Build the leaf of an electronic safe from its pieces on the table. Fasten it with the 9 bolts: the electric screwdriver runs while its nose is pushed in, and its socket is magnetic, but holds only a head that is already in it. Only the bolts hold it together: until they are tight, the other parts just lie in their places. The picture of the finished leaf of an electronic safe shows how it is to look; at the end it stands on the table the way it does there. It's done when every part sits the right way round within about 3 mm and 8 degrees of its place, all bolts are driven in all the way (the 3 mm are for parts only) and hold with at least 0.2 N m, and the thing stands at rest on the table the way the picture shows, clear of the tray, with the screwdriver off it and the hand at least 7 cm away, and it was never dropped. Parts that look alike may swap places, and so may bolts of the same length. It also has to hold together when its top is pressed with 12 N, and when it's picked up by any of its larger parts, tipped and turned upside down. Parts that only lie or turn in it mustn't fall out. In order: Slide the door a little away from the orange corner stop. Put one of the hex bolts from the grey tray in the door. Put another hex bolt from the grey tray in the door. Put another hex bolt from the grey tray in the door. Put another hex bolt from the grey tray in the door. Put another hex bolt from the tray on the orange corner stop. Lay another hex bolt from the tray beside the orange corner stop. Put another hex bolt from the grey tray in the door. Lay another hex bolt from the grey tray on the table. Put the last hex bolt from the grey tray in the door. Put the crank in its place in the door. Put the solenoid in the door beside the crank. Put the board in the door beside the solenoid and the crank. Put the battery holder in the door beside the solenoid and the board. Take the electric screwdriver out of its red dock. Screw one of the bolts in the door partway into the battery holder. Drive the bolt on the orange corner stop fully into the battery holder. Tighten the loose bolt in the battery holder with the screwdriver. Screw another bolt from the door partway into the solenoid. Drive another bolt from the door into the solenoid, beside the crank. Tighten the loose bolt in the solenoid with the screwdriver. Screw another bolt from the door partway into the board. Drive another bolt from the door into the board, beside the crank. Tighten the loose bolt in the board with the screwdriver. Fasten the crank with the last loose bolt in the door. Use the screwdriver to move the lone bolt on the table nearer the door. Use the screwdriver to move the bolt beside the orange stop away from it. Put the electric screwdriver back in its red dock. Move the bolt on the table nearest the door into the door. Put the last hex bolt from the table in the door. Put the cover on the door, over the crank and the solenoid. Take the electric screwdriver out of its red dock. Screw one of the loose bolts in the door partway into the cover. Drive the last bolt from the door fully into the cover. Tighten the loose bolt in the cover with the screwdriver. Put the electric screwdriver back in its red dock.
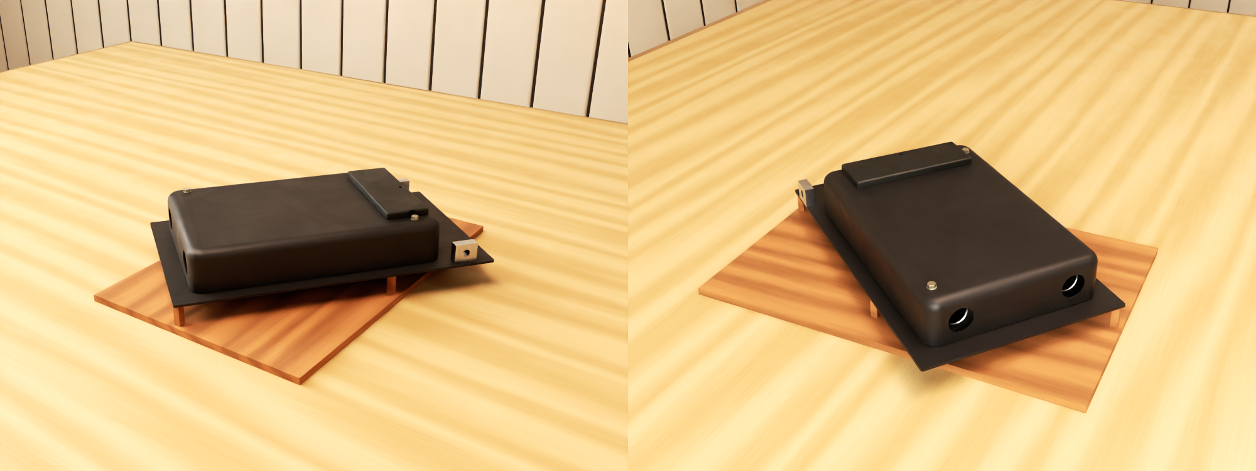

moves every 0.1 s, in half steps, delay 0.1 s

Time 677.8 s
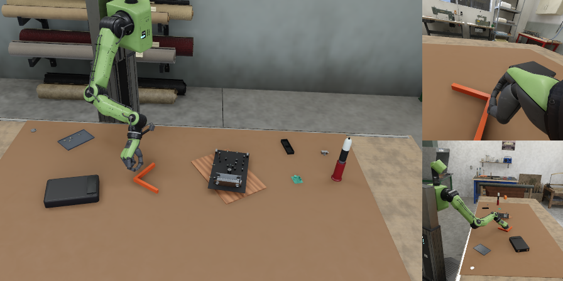C537 R431790572533591475445496416000t518539606i519551608m506545563r490543556e372745654

R501518496
R500516498502500498500
R500512500t499505498
R500510500
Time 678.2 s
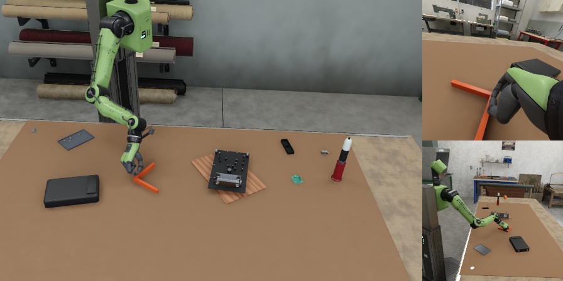C537 R432794571534591476446498416000t518539606i519552608m506545563r490543556e373746654

R500508500
R500506500t500505498
hold
hold
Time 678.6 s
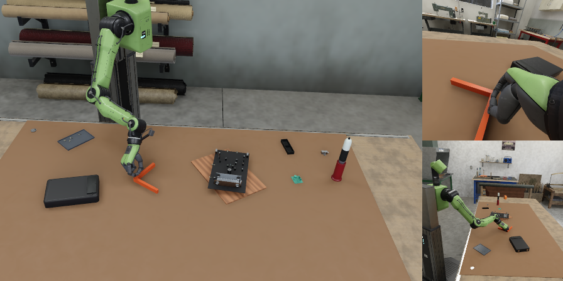C537 R432796571534591477446499416000t517539606i519552608m506545563r490543556e374746655

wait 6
R500502500500500500500
hold
R500502502
R500504502
R500504500
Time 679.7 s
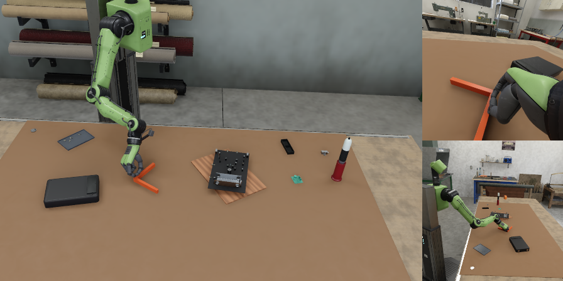C537 R431796571534591477446499416000t517539606i519552608m506545563r490543556e374746655

hold
R500504500
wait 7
R500502500
R500500498
R502500498
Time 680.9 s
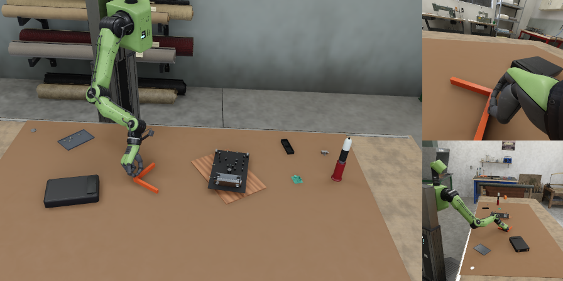C537 R431796571534591477446499416000t517540606i519552607m506545563r490543556e374747655

R505500497
R507500497
R507502497
R504502499500500500500t501505498
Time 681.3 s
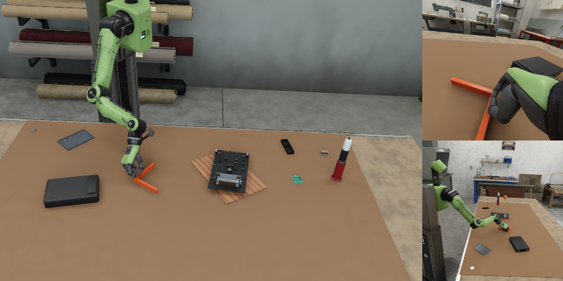C537 R432796571534591477446499416000t517540606i519552607m506545563r490543556e375747654

R504502499
hold
hold
hold
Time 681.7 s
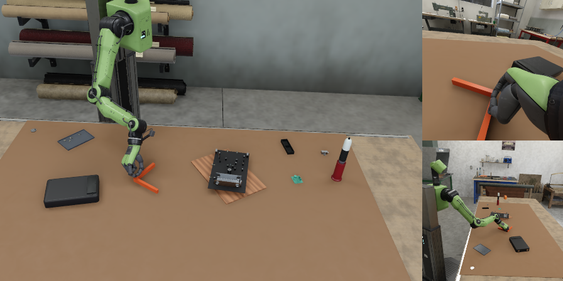C537 R433796571535591477446499416000t517540606i519552608m506545563r490543556e375747654

hold
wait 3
Rt501503499i501495497
Rt500501500i500498499
Rt500499500i500501500
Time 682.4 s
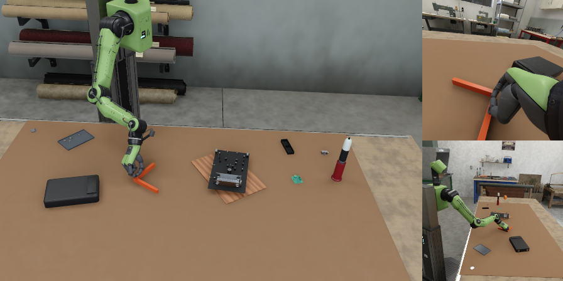C537 R433796571535591477446499416000t517540606i519552608m506545563r490543556e375747654

Rt500498500i500502500
hold
hold
R500500500t500498501
